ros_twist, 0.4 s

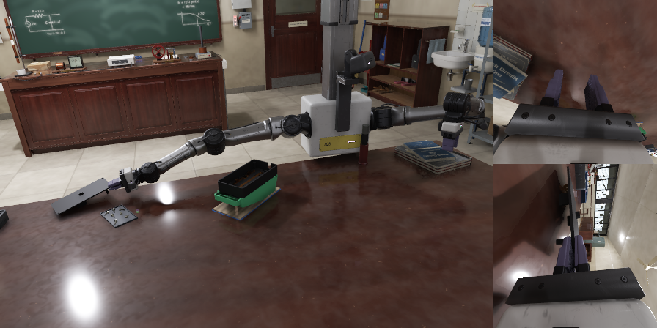R 209 -1075 62, 16 -97 -17, 10 -15 98, 5. L 471 301 201, 1 1 -100, 64 -77 0, 39. Base. Camera 1730 -631 779, -91 9 -41, 13 99 -6

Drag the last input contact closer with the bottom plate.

right_twist: {linear: {x: -0.009, y: 0.016, z: 0.001}, angular: {x: 0.00, y: 0.00, z: 0.00}}
right_gripper: {position: 0.000}
left_twist: {linear: {x: 0.000, y: 0.000, z: 0.000}, angular: {x: 0.00, y: 0.00, z: 0.00}}
left_gripper: {position: 0.039}
cmd_vel: {linear: {x: 0.000, y: 0.000}, angular: {z: 0.000}}
